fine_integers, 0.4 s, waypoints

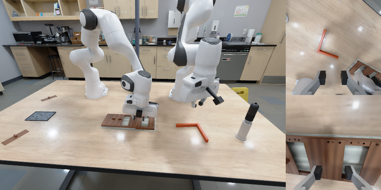R 410 58 40, -1 -13 -99, 1 99 -13, 45. L 490 350 200, 0 0 -100, 50 -87 0, 30. Camera 1050 144 532, -88 -8 -46, -9 100 -1
41009,5832,3989,-159,-31307,1981,4518,48957,35019,20005,30301,8114,-9,2955

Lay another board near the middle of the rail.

41015,5788,4877,-140,-31303,2018,4518,48957,35018,20007,30302,8118,-11,2955
